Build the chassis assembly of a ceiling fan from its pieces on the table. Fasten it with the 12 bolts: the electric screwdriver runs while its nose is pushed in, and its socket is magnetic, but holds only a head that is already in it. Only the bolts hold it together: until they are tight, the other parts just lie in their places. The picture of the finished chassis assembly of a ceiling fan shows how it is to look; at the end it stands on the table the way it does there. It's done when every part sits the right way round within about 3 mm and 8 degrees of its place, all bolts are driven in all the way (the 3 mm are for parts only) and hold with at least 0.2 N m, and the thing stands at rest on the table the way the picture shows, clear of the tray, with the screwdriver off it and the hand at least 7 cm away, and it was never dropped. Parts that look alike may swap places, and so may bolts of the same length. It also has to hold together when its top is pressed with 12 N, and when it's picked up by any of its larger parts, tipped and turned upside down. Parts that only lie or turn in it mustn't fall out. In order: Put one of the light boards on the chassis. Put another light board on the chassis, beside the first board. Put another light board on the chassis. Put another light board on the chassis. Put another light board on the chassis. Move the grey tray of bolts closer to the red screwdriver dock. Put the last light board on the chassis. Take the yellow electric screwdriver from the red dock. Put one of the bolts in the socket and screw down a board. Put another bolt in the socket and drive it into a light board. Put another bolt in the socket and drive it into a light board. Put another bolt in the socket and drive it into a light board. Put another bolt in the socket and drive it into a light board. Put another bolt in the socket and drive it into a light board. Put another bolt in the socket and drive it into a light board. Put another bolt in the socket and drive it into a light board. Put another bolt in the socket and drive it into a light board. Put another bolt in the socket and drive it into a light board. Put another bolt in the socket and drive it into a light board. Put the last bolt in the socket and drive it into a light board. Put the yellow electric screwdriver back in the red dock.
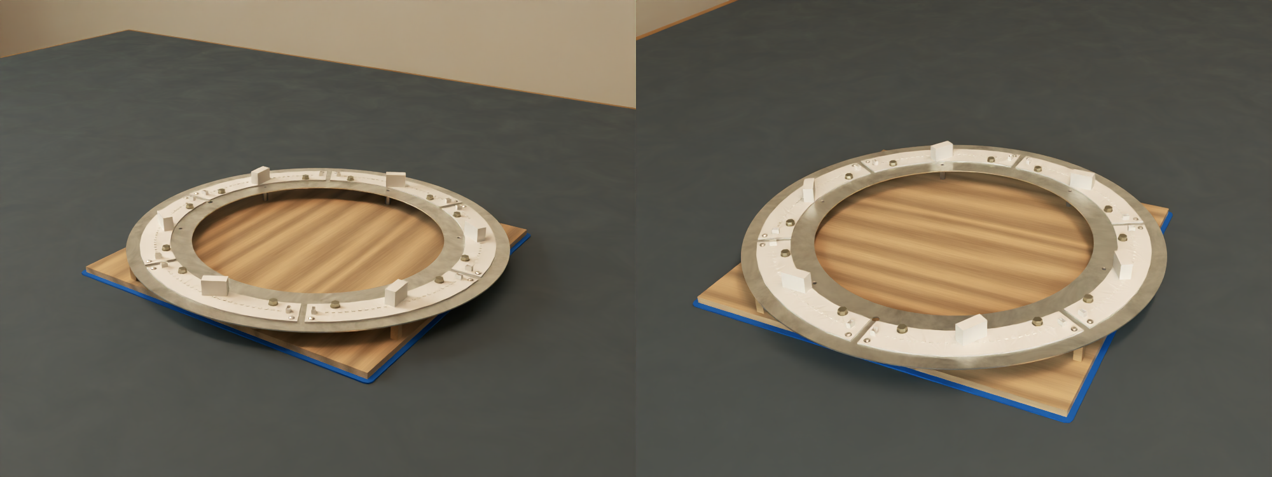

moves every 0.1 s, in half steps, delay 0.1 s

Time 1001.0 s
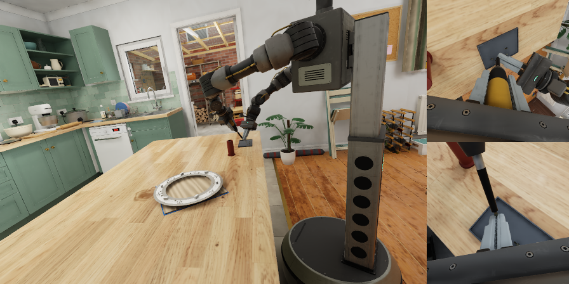C516 R534599584452579461436500577002e620511621 L520573573544582536551444565030e495501487

L504502502
hold
L502502500
L504504502
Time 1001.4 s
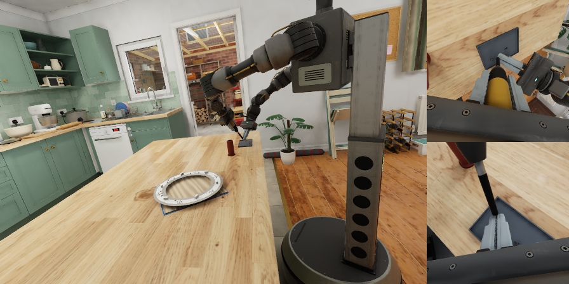C516 R534599584453579461436500577002e620511621 L521574573544582536551444565030e496502488

L504506502
L504506504
L506508502
L506506502
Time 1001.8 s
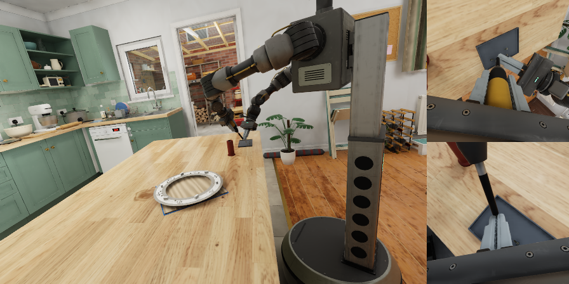C516 R534600585453579461436500577002e620511621 L521575574544582536551444565030e496502489

R496492496 L504506502
L504504502500500500500
R496494496500500502500
hold
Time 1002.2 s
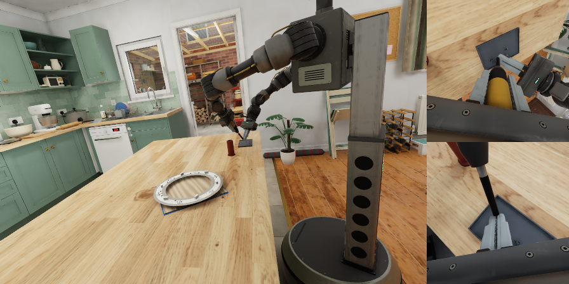C516 R535600585453579461436500577002e620511621 L521576574544582536551444565030e496502489

L502502500
L502500500
L500498500
hold
hold
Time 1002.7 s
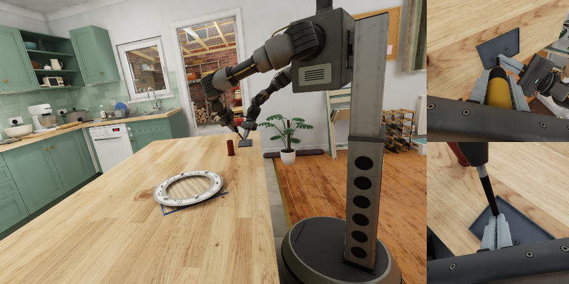C516 R534600584453579462437500577002e620511621 L521575574544582536551444565030e496502489

L504502500
hold
hold
hold
hold
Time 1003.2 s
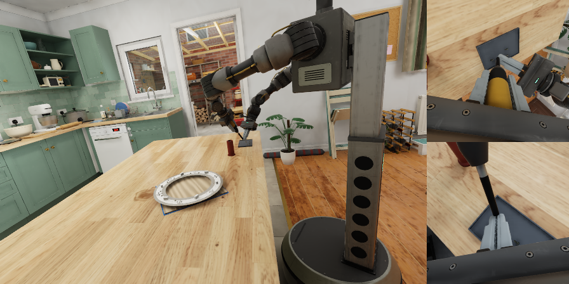C516 R534600584453579462437500577002e620511621 L521575574544582536551444565030e496502489

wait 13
L502500500
L500496498
R496496498500500502514 L498496496
R498498498500500502511
L502498498
hold
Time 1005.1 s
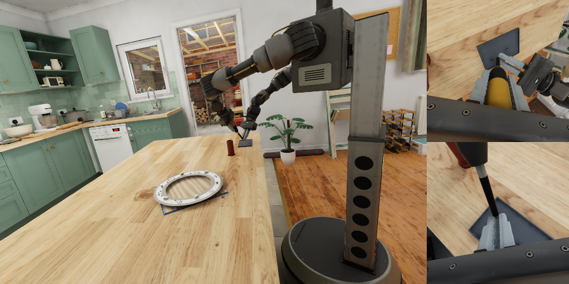C516 R534599584452579461436499577016e620511621 L521575573544582536551444565030e496502488

hold
hold
R500500500498504496500 L498496498
R500500502494512490500 L496490494
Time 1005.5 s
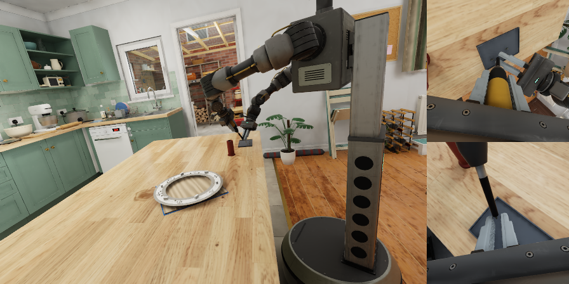C516 R534599584452579461437500577013e619511621 L521575573544582536551444565030e496502488

R502502504489526480500 L495486484
R504504506485544467500 L493484464498500502500
R506506508482560459500 L497486438496500504500e468488447
R506506508482568457500 L504488412496500506500
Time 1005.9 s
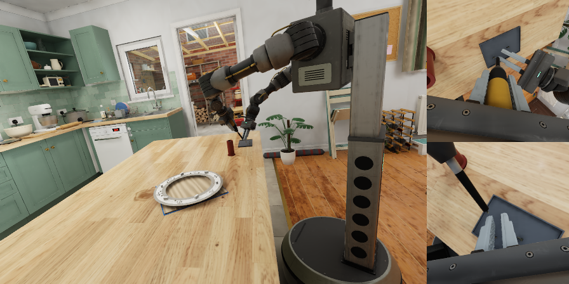C516 R534600585458584465460518590013e617511619 L520572568543583535552445566030e491500481

R506506510482572455500 L508492396494500506500
R505504512484574457500 L506492392494500506500
R506506510488576457500 L502496392494502508500
R508508510490578460500e465500477 L500498394494502508500
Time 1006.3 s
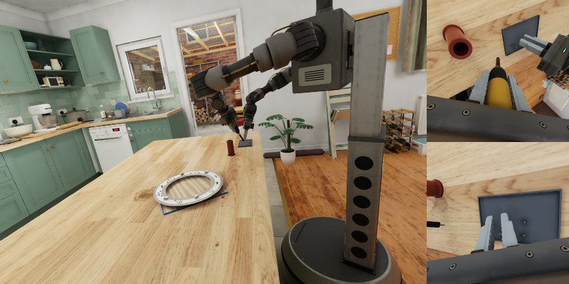C516 R535601587468590472512533594013e613512617 L521571549539586533554450568030e486500466

R508508510494580462500 L498500394492500506500
R508506510497580466500 L498502394492500506500
R508506508499580468496 L496502394494500506500
R506506510499582468500 L492500392494500508500
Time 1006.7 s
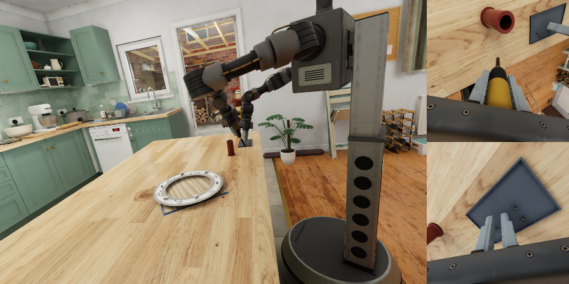C516 R537603590481596482570526566013e606513612 L521571526534590528557457570030e483498448

R506506510503580470500 L486498393492502510500
R506504510507578474500 L480494397490502510500
R506504510507566480500 L474492399490500510500
R506502508505546486500 L470494399490500510500e509470420
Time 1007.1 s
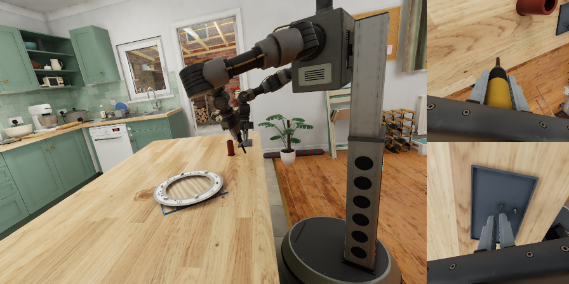C516 R538604592494599491599507513007e599515604 L518571502527593523560465572030e482495429

R504502506504528492500 L464496398492500510500
L456496404492500510500
L450494408492500510500
R500500500500500500500 L444492410492500508500
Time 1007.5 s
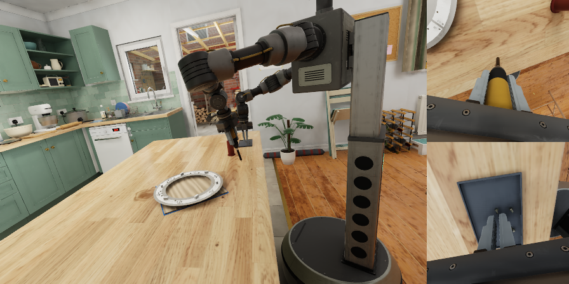C516 R539605593499600495599500489007e596515601 L509570478519597516562475574030e487488407

L438492409494500508500
L436494413494500508500
L431498419494500508500
L423498427494500508500
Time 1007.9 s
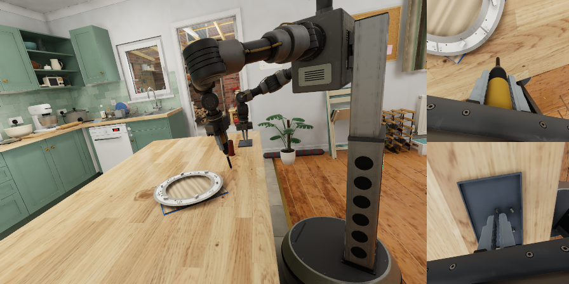C516 R539605593499600495599500489007e596515601 L497569461515598512563482575030e493485395

L417496428494500508500
L419498431494500510500
L419498431494500510500
R502498500 L419494433492500508500
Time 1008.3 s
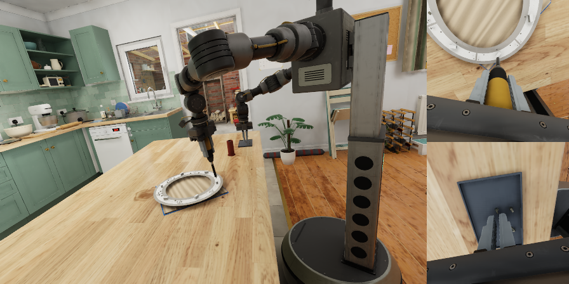C516 R539605593499600495599500489007e596515601 L479569445509599507564488576030e497483388

L419494437492500508500e500490498
L422500441494500510500
L430504447494500510500
L446512460
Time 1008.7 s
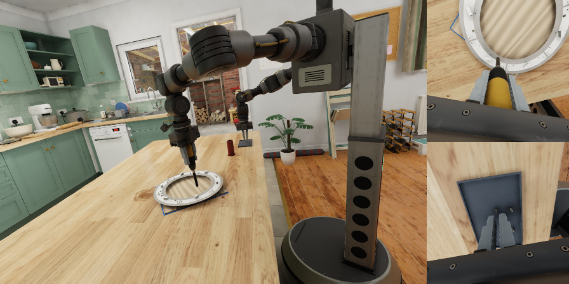C516 R539605593499600495599500489007e596516602 L462568431504600503565496576030e498481386

L463518476496500504500
L480520491
L494514500500500502500
hold
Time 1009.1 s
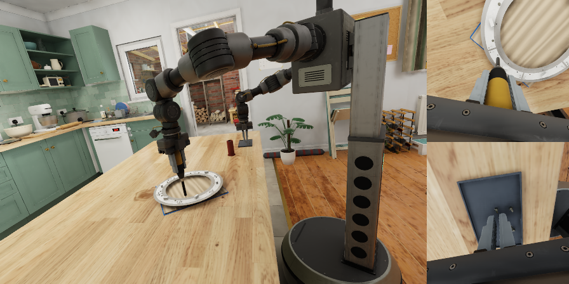C516 R539605593499600495599500489007e596516602 L453572424501600500565500576030e497482389

hold
L500498500
hold
hold
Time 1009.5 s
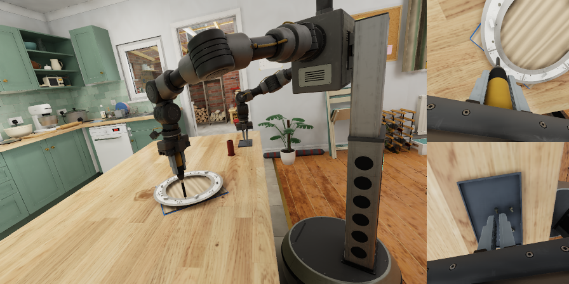C516 R539605593499600495599500489007e596516602 L453573424500600500564500576030e497483389

hold
hold
hold
hold
hold
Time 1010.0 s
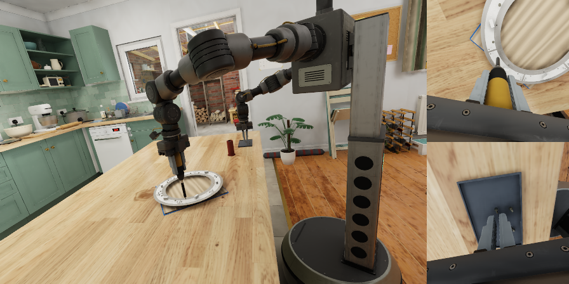C516 R539605593499600495599500489007e596516602 L453573424501600500565500576030e497483389

hold
hold
hold
hold
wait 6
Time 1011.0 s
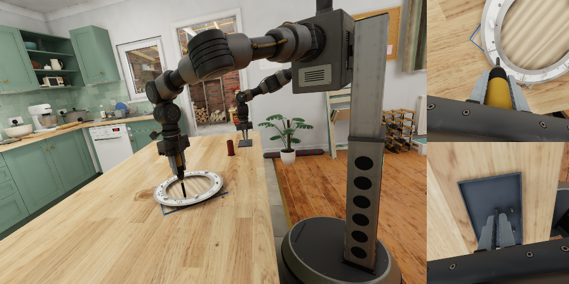C516 R539605593499600495599500489007e596516602 L453573424501600500565500576030e497483389

hold
hold
hold
hold
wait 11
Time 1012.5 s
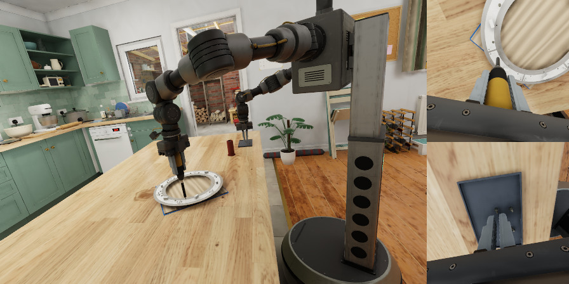C516 R539605593499600495599500489007e596516602 L453573424501600500565500576030e497483389

R500502500
R500506500500502500500 L500502502
R500512500 L498506502
R500514500500502500500 L500504502
R500512500 L500502500
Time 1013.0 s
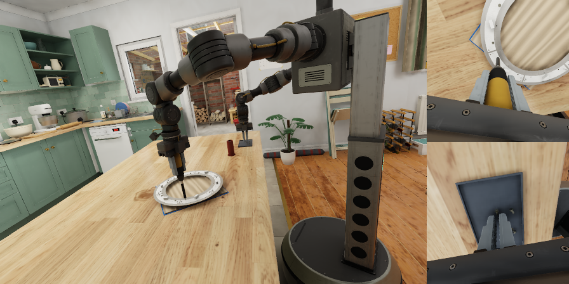C516 R539606593499600495599500488007e596516601 L453574424501600500565500576030e496483389

R502508500 L502502500
hold
hold
R500500500500500500503
R500500500500500500503 L502500500
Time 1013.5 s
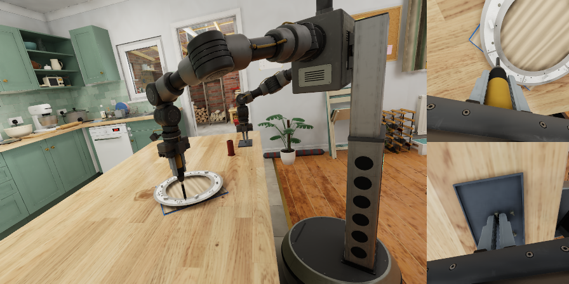C516 R539608594499600495599500487007e595517600 L453575424500600500565500576030e496483389

R500500500500500500503
L500500500
R502502502500500500497
hold
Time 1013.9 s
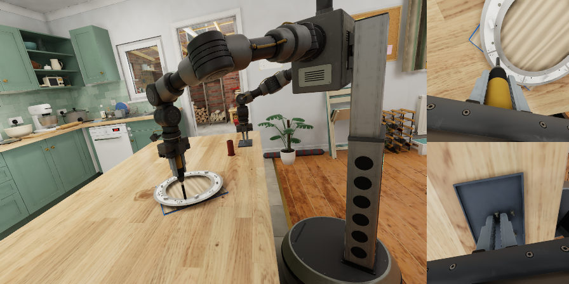C516 R539608593499600495599500487005e595517600 L453575424501600500565500576030e496483389

hold
R502502504
hold
hold
R502502502500500500495
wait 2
